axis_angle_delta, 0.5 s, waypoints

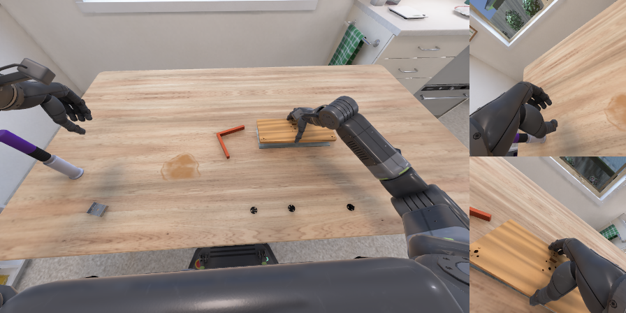R 534 -276 57, 4 9 -100, 100 2 4, 96, tips 17 -11 123, 22 108 123, 4 113 121, -12 110 120, -28 104 102. L 416 368 252, 0 0 -100, -98 -18 0, 32, tips 15 -23 124, 21 -70 125, 4 -70 125, -13 -71 122, -27 -73 109. Base. Head -3 53. Camera 105 -3 552, 53 -4 -85, -6 -100 1

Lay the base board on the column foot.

right position: 0.1 -0.2 -1.0; rotation: -0.21 0.89 -0.41 1.3; thumb: 0.0 -0.4 -0.1; index: 0.0 0.4 -0.2; middle: 0.0 0.4 -0.3; ring: 0.0 0.4 -0.2; little: 0.0 0.4 -0.2
left position: 0.2 -0.1 -0.1; rotation: 0.07 1.00 0.04 0.2; gripper: 3.3; thumb: 0.0 0.0 0.0; index: 0.0 0.0 0.0; middle: 0.0 -0.1 0.0; ring: 0.0 -0.1 0.0; little: 0.0 0.0 0.0
base: 0.0 0.0 0.0
